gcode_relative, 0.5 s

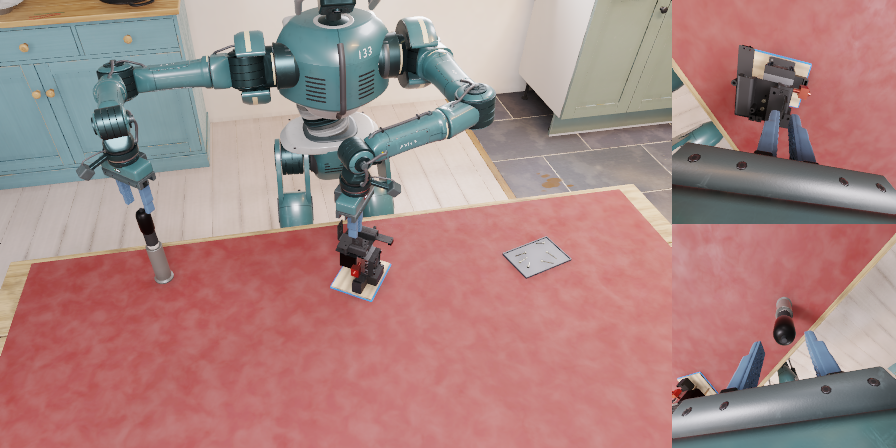R 353 -503 250, 0 0 -100, -65 -76 0, 53. L 450 -26 175, 0 1 -100, 82 -57 0, 13. Base. Camera 1342 -214 1029, -73 12 -68, 17 99 -1

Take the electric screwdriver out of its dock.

T1 G91 G1 X-0.4 Y0.2 Z-45.5 A0.0 B0.0 C0.0 S53.5
